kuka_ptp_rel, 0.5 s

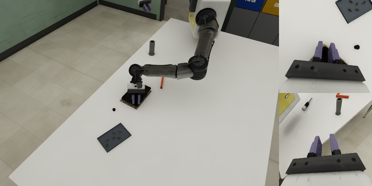R joints 84 58 -84 110 149 -67 -76, 424 -155 187, -38 82 -43, 90 43 0, 27. L joints 55 75 -63 85 38 -92 -77, 470 695 45, -2 70 -71, 100 4 1, 20. Torso joints 176. Base. Camera 418 1364 865, 3 -67 -74, -100 -5 0

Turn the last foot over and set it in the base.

L: PTP_REL {A1 0.63, A2 0.28, A3 0.38, A4 0.37, A5 0.15, A6 -0.78, A7 -0.67}
L: GRIP(31.3)
